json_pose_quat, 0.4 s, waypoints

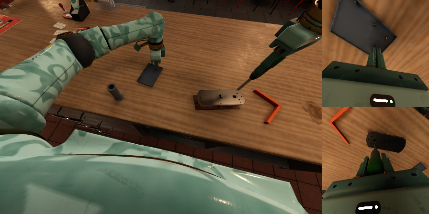R 499 -253 226, 0 0 -100, -63 78 0, 35. L 613 141 28, 0 0 -100, 97 23 0, 3. Base. Camera 171 13 485, 40 9 -91, 23 -97 0
{"right": {"position": [0.499, -0.253, 0.226], "rotation": [0.003, -0.335, 0.942, 0.002], "gripper": 0.035}, "left": {"position": [0.613, 0.141, 0.028], "rotation": [0.001, -0.622, -0.783, 0.000], "gripper": 0.003}, "base": [0.000, 0.000, 0.000]}

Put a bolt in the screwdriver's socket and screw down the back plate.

{"right": {"position": [0.499, -0.254, 0.226], "gripper": 0.025}, "left": {"position": [0.615, 0.132, 0.030], "rotation": [0.001, -0.586, -0.810, 0.000], "gripper": 0.015}}
